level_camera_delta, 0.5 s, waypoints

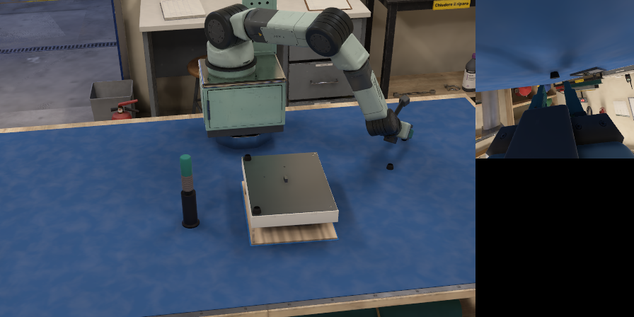R 502 981 1753, 50 53 69, -81 0 59, 36. Camera 1024, -1 52 85, 100 3 0

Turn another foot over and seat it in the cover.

R508522518500501500493
